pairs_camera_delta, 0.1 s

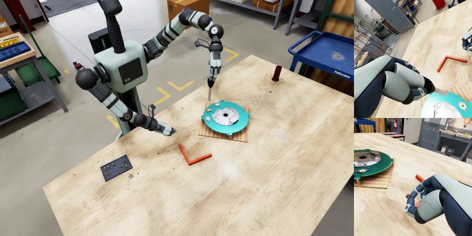R -20 63 1159, 46 17 87, 78 39 -49, 0, tips 15 35 90, 16 45 91, 6 38 53, -9 36 48. L 166 -200 1055, -4 74 67, -5 -67 74, 27, tips 13 -19 104, 20 -58 105, 5 -59 105, -8 -36 47. Base. Camera 983, -7 -69 -72

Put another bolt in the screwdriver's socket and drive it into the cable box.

R: position x=+5 y=-11 z=-2 rotation rx=+6.8 ry=+3.8 rz=-3.7 grip=+1 thumb thumb_x=+2 thumb_y=+9 thumb_z=-5 index index_x=+3 index_y=-10 index_z=-7 middle middle_x=+0 middle_y=+0 middle_z=-1 ring ring_x=+0 ring_y=+1 ring_z=-1 | L: position x=-21 y=-1 z=-7 rotation rx=-0.7 ry=-0.9 rz=-0.2 grip=-15 thumb thumb_x=+3 thumb_y=-28 thumb_z=-11 index index_x=-2 index_y=+14 index_z=-4 middle middle_x=-1 middle_y=+15 middle_z=-6 | base forward=+0 left=+0 turn_left=+0.0
